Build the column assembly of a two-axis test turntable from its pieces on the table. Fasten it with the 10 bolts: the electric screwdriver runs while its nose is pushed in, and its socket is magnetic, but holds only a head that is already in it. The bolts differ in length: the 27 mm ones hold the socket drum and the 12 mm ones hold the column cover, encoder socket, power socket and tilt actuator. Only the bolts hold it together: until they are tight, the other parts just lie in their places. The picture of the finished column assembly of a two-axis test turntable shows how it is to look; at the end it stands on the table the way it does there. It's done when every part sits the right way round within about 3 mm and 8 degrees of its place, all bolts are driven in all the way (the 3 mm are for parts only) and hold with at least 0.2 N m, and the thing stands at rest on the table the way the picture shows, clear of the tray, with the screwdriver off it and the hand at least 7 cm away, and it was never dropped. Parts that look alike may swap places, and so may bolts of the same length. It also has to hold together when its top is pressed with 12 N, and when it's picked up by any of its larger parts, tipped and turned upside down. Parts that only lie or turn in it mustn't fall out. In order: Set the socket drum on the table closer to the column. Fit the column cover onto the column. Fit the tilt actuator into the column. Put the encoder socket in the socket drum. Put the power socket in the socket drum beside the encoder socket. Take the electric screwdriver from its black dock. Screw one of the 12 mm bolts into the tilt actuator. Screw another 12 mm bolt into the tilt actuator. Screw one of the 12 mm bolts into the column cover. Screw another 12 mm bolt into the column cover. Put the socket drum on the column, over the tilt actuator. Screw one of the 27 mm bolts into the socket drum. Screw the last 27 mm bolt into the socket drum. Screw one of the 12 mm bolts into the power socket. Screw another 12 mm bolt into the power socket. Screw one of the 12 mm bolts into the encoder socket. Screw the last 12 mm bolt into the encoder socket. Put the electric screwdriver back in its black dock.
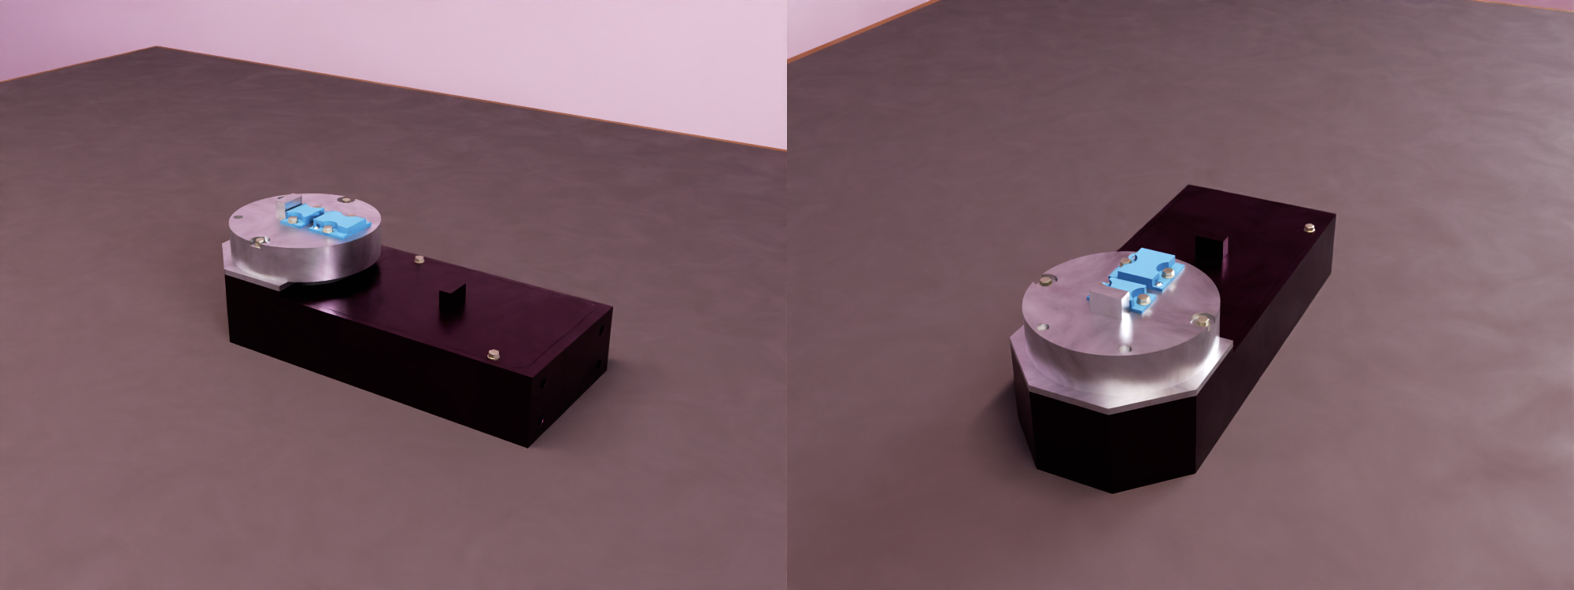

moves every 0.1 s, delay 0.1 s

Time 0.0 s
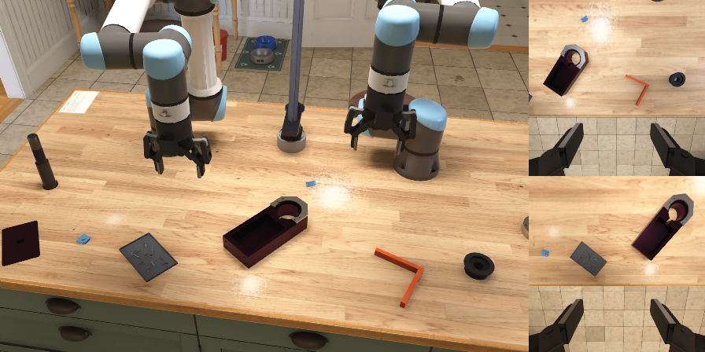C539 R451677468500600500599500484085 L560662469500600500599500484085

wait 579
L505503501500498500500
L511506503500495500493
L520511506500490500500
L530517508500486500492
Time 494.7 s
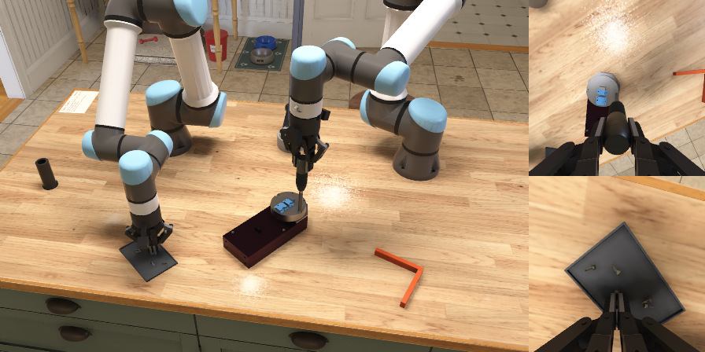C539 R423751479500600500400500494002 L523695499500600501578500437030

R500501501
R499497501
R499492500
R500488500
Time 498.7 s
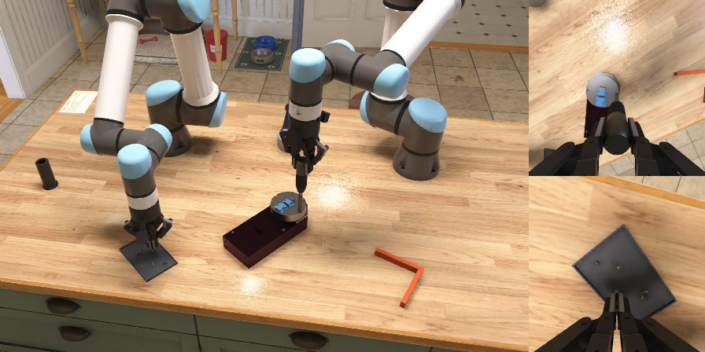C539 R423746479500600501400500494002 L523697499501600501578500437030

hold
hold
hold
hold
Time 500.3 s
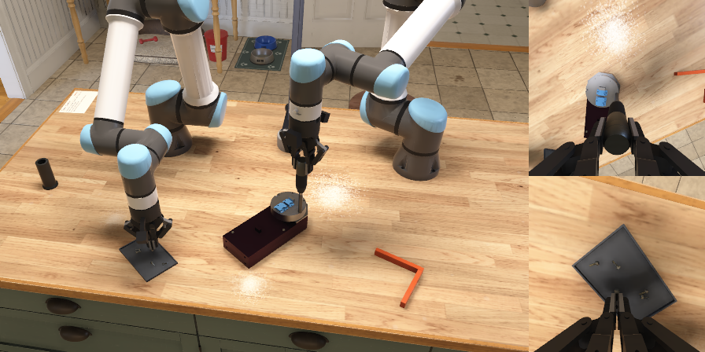C539 R423746479500600501400500494002 L523697499501600501578500437030

hold
hold
hold
hold
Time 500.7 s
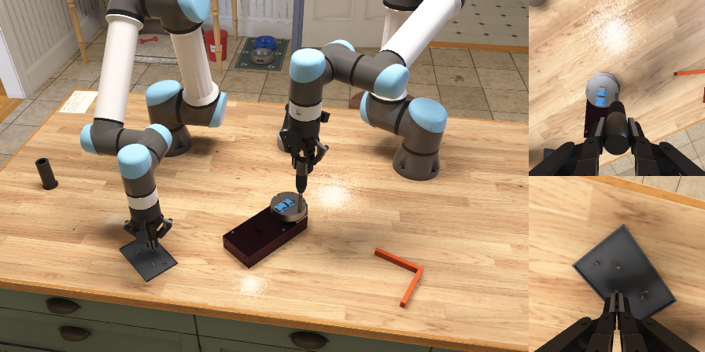C539 R423746479500600501400500494002 L523697499501600501578500437030

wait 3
R501497500500498499500 L500500500
R502493501502496498500 L501495499
R507491504505488494500 L500490499
R515492509510476487500 L497484500499502500500
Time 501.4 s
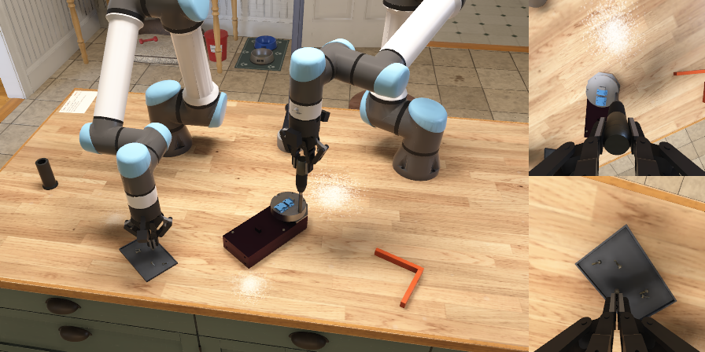C539 R423745480501600502400501491002 L523696499500600501578500437030

R521493513512469481500 L488482503499506500500
R524493514511465476500 L476485506500512500500
R526492515509465471500 L466488510501518500500
R527492516507467468500 L460488512500521500500
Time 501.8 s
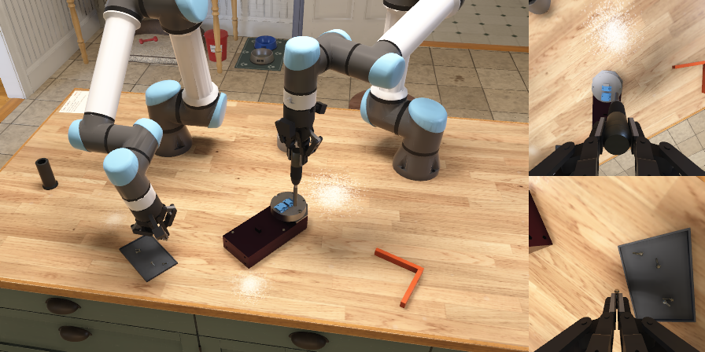C539 R432742484521595521417529452002 L517690500500600500571500430030

R527492517504469466500 L456488513500523501500
R527492517501472463500 L455488514500524501500
R526492516498477462500 L457488515500524501500
R527491516494480459500 L455486515500524500500
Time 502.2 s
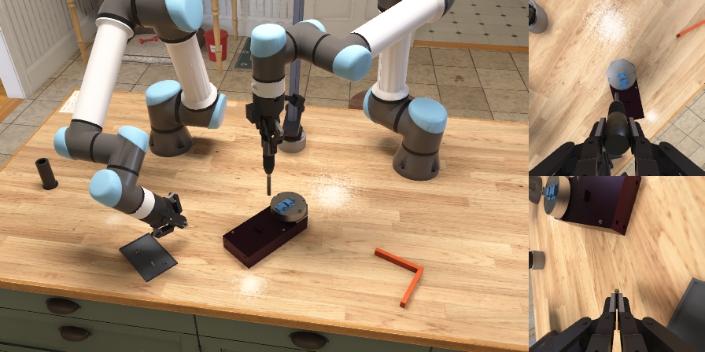C539 R443738492549576542470560426002 L499684506500600500543500410030

R527490516491484458500 L457487512501523500500
R527491517488489458500 L462491509501521501500
R528490517485495458500 L471497506500516501500
R529489517482500460500 L483504503500509501500
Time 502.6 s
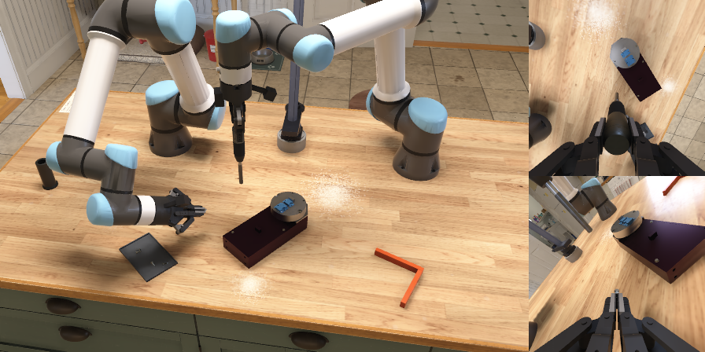C539 R455734499574545549525550417002 L480679512501600500509500400030

R529490516482504465500 L493507501
R528492515484506472500
R524494513488506482500 L500500501500500500500
R518497510494503491500
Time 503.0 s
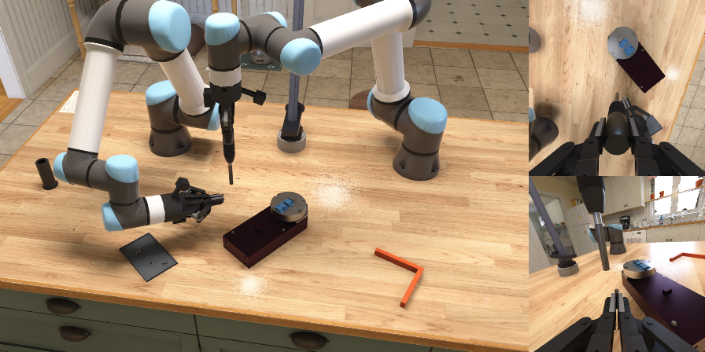C539 R468729506591513539538508408002 L476681512500600500501500400030

R512499506
hold
hold
R500500500
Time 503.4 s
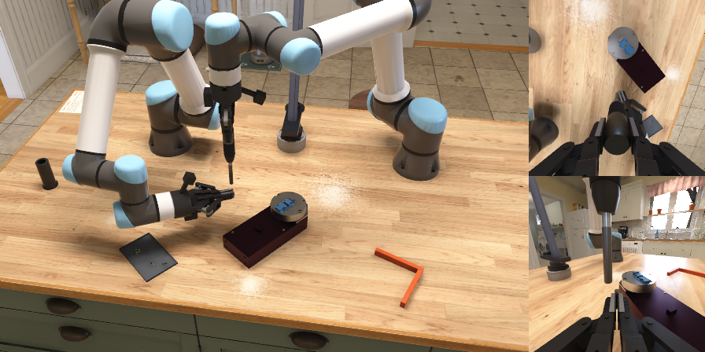C539 R473728509593508536536500407002 L476681513500600500501500400030

hold
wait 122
L501501497
L502503493
L502504493
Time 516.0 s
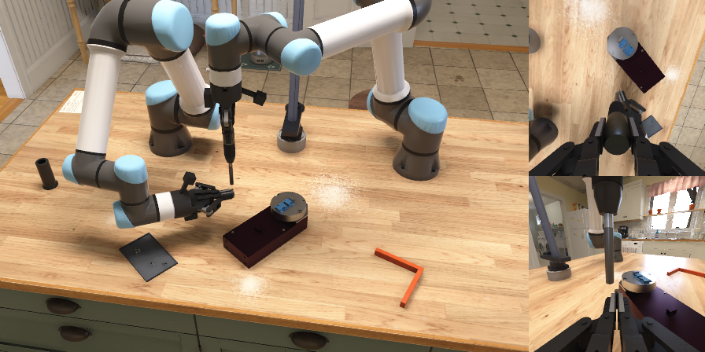C539 R473728509593508536536500407002 L476682512500600500501500400030

L501504495
L500503497
hold
L500500499
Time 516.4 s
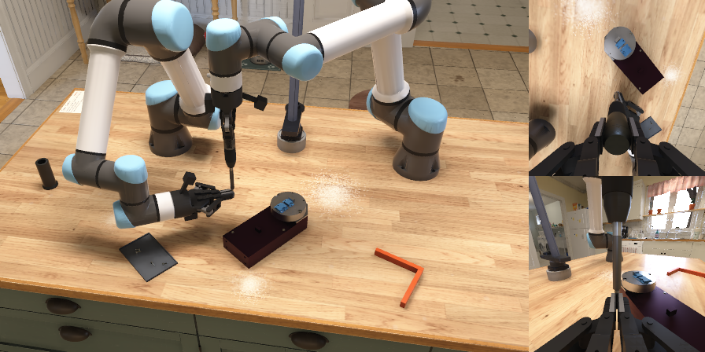C539 R473728509593508536536500407002 L476684510500600500501500400030

L501500499
hold
L500500501
hold
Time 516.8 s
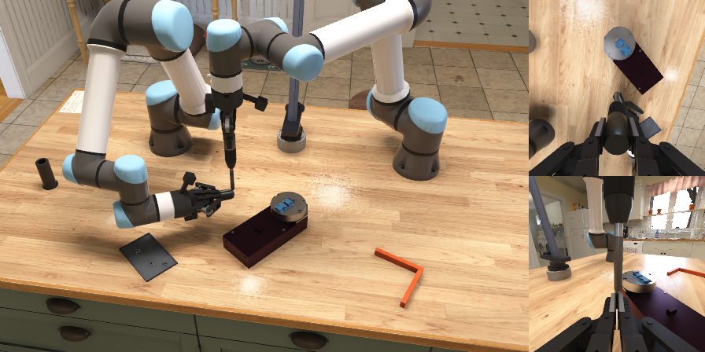C539 R473728509593508536536500407002 L476684510500600500501500400030

L500500501
L500500500500495500500
L499500500500487500500
L499500499500483500500
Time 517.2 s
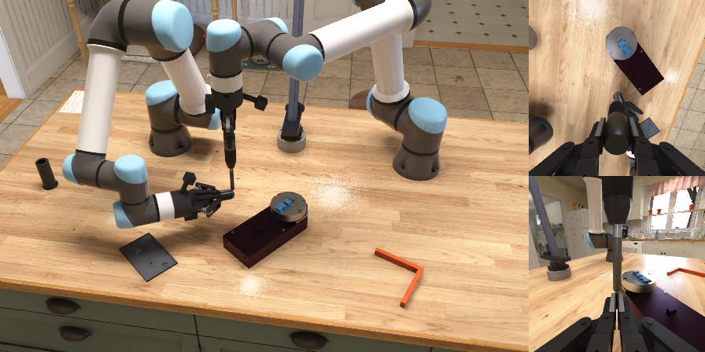C539 R473728509593508536536500407002 L476684510500600500507500400030

L500500499500482500500
L501500500500481500500
L501500501500481500500
L501500501500481500500
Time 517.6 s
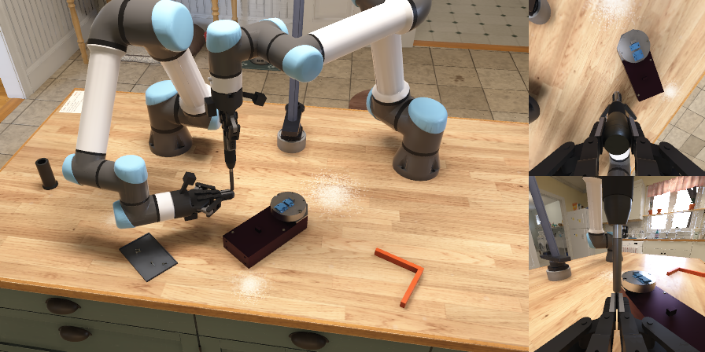C539 R473729509593508536536500407002 L476684510500600501535501406030

R500499500 L501500501500481500500
L500500501500481500500
L500500500500481500500
R500500500 L499500499500481500500
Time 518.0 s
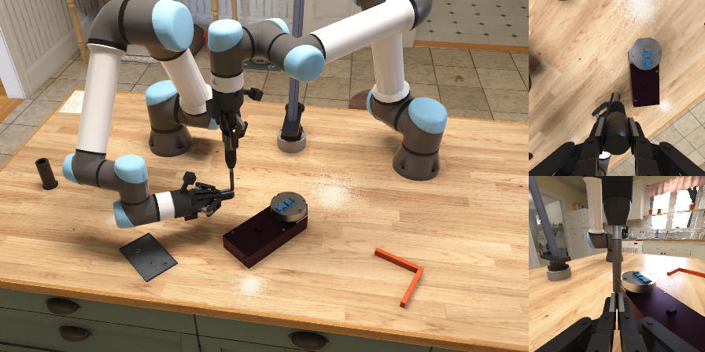C539 R473728509593508536536501407002 L477684510499600500561501421030

L499499499500481500500
L499500499500482500500
L500500500499481500500
L500500500499481500500
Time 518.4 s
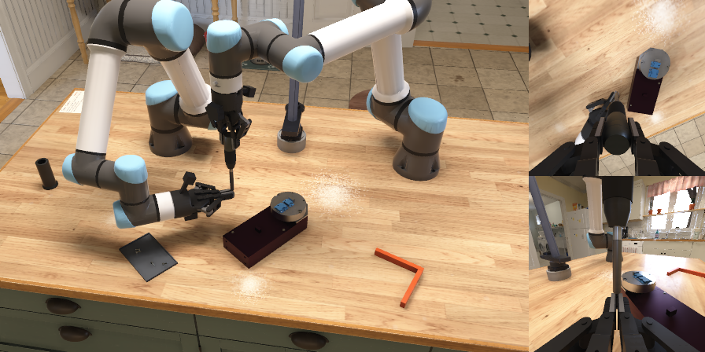C539 R473728509593508536536501407002 L476685510500600501581501442030

L500499500499482500500
L500499500500481500500
L500499500499481500500
L500500500499481500500
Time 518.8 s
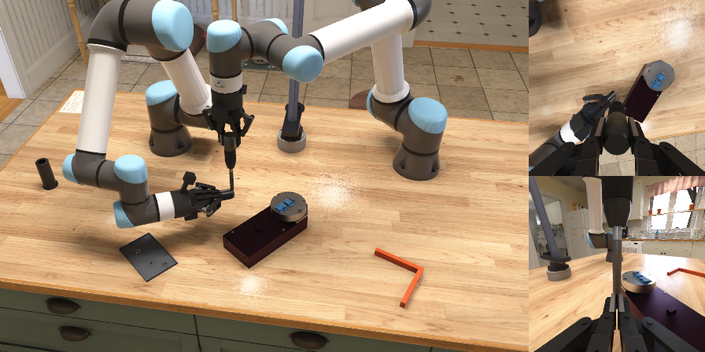C539 R473728509593508536536501407002 L476685510499600501595501468030

L500500500500481500500
L500500499500481500500
L500499500499482500500
L500499500499482500500
